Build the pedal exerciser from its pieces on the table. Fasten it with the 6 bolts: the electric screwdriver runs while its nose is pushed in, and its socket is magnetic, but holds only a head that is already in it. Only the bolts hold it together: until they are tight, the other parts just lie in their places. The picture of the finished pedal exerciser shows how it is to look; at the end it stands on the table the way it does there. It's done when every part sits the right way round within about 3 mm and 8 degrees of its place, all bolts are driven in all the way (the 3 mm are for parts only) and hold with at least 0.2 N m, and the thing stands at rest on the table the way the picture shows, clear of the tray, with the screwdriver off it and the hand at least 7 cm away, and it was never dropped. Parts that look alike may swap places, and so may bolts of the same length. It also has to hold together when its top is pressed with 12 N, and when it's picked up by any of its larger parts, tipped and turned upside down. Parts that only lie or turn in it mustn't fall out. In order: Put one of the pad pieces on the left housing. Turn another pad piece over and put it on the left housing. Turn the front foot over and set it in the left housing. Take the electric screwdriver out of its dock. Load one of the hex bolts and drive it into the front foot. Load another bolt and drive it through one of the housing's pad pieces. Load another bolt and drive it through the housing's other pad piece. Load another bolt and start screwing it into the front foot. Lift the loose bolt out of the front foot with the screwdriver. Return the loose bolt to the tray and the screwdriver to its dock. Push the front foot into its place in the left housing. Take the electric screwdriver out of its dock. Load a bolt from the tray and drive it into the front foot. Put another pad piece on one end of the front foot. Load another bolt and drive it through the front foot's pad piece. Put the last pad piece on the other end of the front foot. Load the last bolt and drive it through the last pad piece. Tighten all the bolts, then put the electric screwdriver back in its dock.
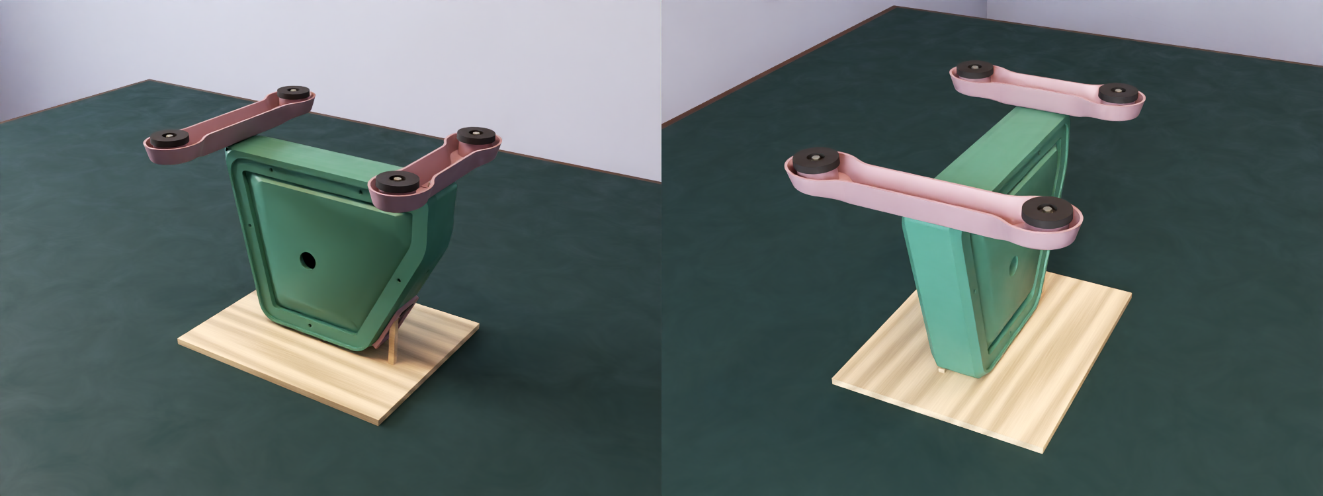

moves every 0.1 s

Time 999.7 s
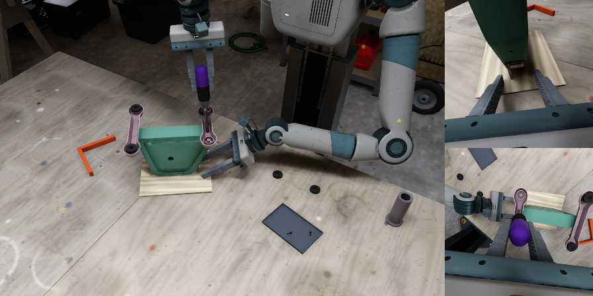C544 R489660475506600494401506492033e429604542 L485738476415553494493500600066e626705469

hold
hold
hold
hold
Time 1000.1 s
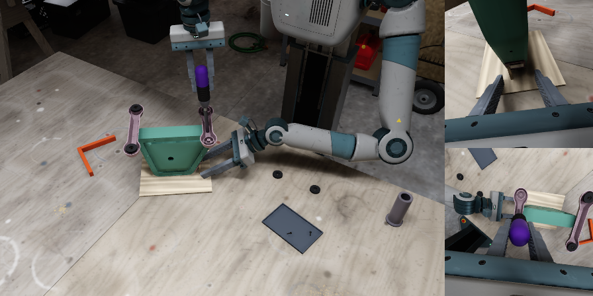C544 R489660475506600494401506492033e429604542 L485738476415553494493500600066e626705469

hold
hold
hold
hold
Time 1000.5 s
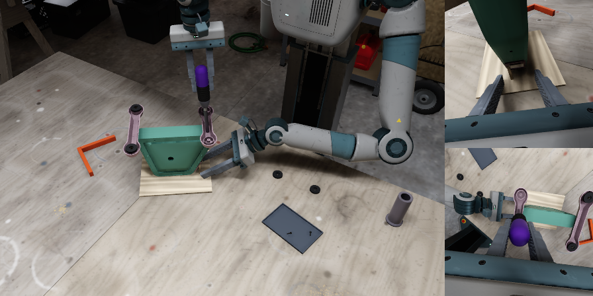C544 R489660475506600494401506492033e429604542 L485738476415553494493500600066e626705469

hold
hold
hold
hold
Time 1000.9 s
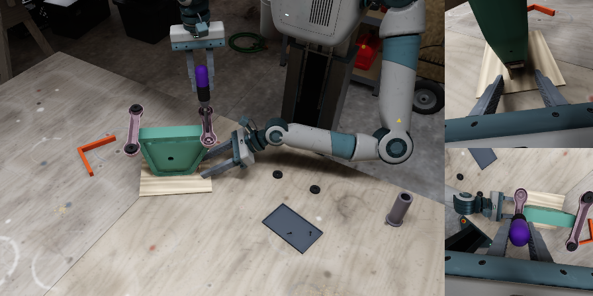C544 R489660475506600494401506492033e429604542 L485738476415553494493500600066e626705469

hold
hold
hold
R497502499
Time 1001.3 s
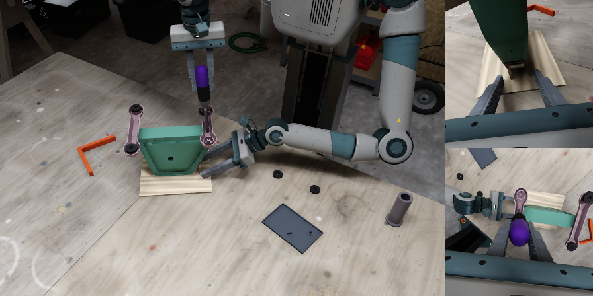C544 R489660475506600494401505492033e430604542 L485738476415553494493500600066e626705469

R497501499
hold
hold
hold
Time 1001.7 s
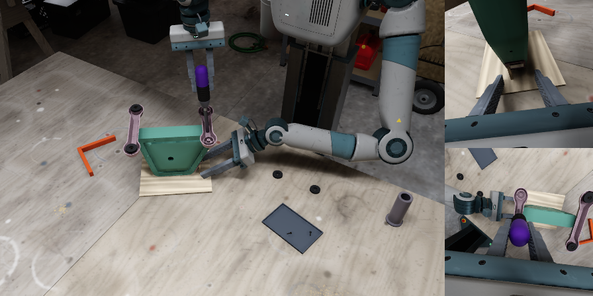C544 R489660475506600495401506492033e429604542 L485738476415553494493500600066e626705469

hold
hold
hold
hold
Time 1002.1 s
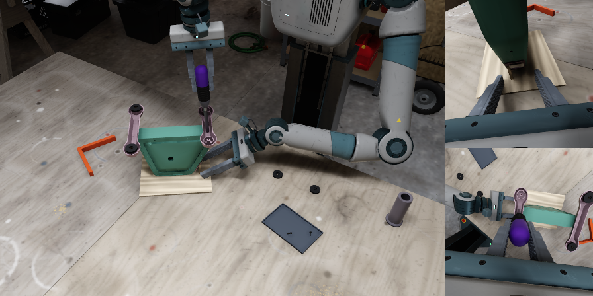C544 R489660475506600495401506492033e430604542 L485738476415553494493500600066e626705469

hold
hold
hold
hold
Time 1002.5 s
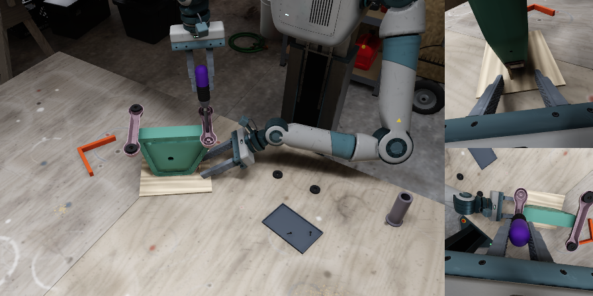C544 R489660475506600495401506492033e429604542 L485738476415553494493500600066e626705469

hold
hold
hold
hold
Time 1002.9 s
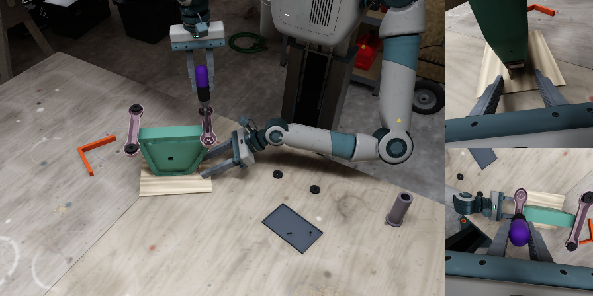C544 R489660475506600494401506492033e429604542 L485738476415553494493500600066e626705469

hold
hold
hold
hold
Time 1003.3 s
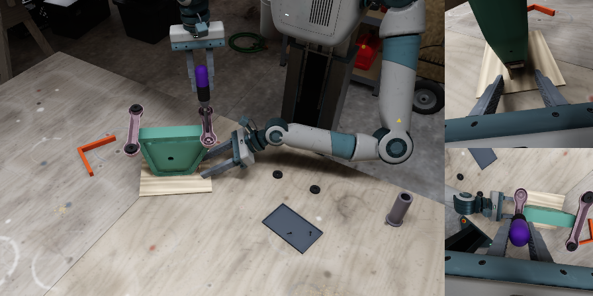C544 R489660475506600494401506492033e429604542 L485738476415553494493500600066e626705469

hold
hold
hold
R497502500502500501540
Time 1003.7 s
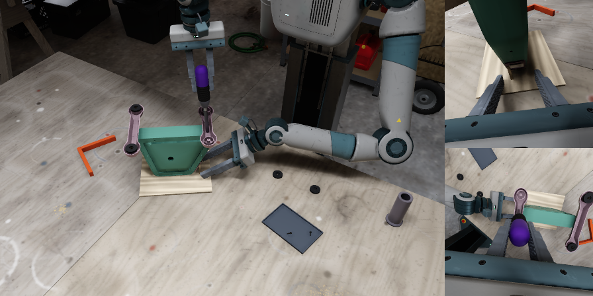C544 R489660475506600494401506492036e429604542 L485738476415553494493500600066e626705469

R497502500502500501540e502495498
R499502500502500501540
R500500500501500500527
hold
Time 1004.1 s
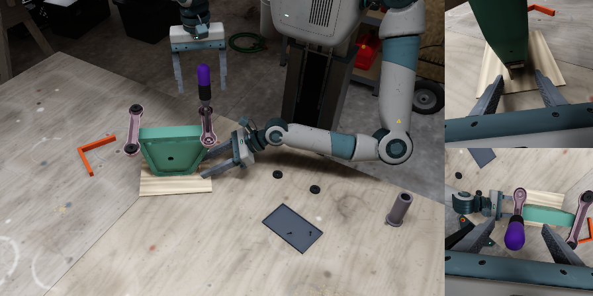C544 R489660475505600496400505492100e430603541 L485738476415553494493500600066e626705469

hold
hold
hold
hold
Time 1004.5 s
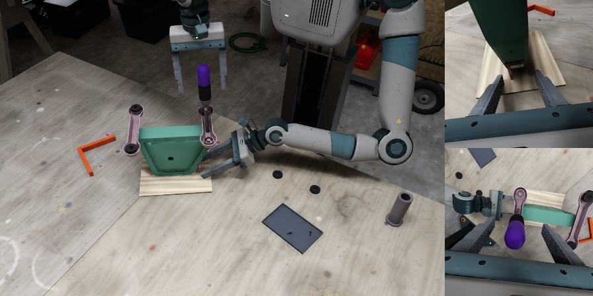C544 R489660475506600496400505492100e430603541 L485738476415553494493500600066e626705469

R500500500499500501500
R501500501498500502500
R503500503497500503500
R504500504497500503500
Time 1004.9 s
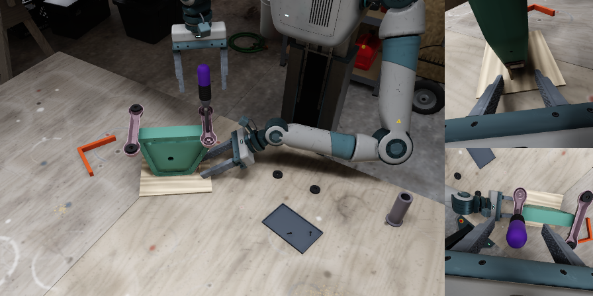C544 R489660476503600494400503492100e430603542 L485738476415553494493500600066e626705469

R505500504497500503500
R503500503498500503500
hold
hold
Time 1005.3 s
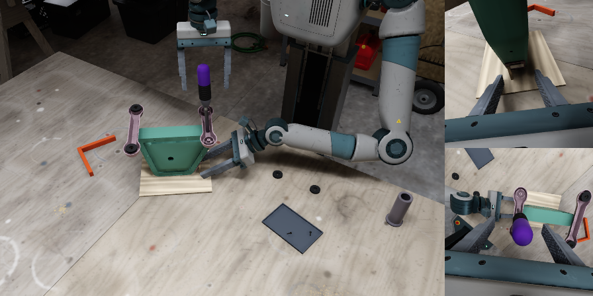C544 R491660477500600492400500492100e430602541 L485738476415553494493500600066e626705469

hold
hold
hold
hold
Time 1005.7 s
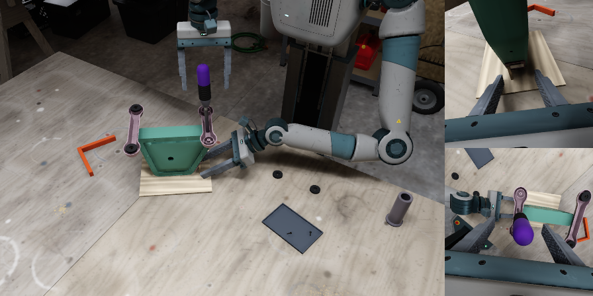C544 R491660477500600492400500492100e430602541 L485738476415553494493500600066e626705469

hold
hold
hold
hold
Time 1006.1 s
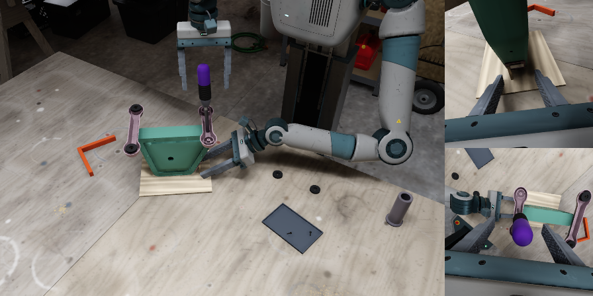C544 R491660477500600492400500492100e430602541 L485738476415553494493500600066e626705469

hold
hold
hold
hold
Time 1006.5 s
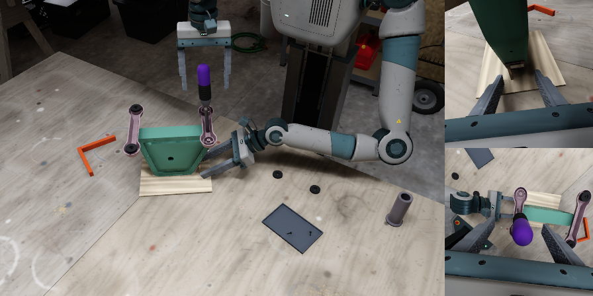C544 R491660477500600492400500492100e430602541 L485738476415553494493500600066e626705469

hold
hold
hold
hold
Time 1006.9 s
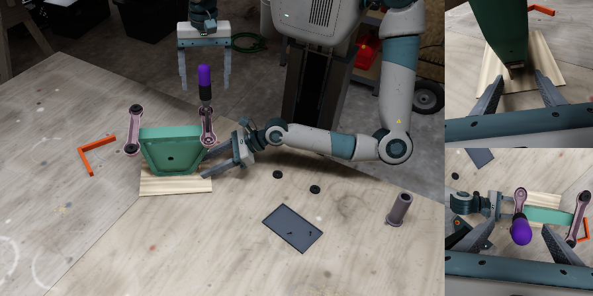C544 R491660477500600492400500492100e430602541 L485738476415553494493500600066e626705469

hold
hold
hold
hold
